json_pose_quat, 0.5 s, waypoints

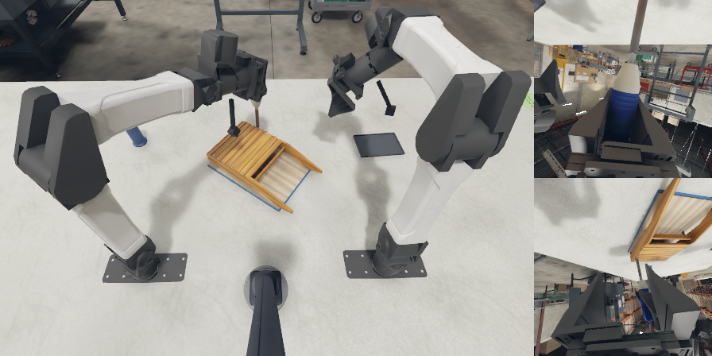R 448 -198 937, 20 62 -76, -96 29 -1, 70. L 483 13 964, 75 -53 -39, 58 82 0, 37. Camera -90 -1 1392, 55 -1 -84, -2 -100 0
{"right": {"position": [0.448, -0.198, 0.937], "rotation": [0.282, -0.561, 0.751, 0.204], "gripper": 0.070}, "left": {"position": [0.483, 0.013, 0.964], "rotation": [0.527, 0.251, 0.794, -0.168], "gripper": 0.037}}

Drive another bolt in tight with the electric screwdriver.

{"right": {"rotation": [0.281, -0.561, 0.751, 0.204]}, "left": {"position": [0.484, 0.013, 0.960], "rotation": [0.525, 0.257, 0.795, -0.162], "gripper": 0.026}}
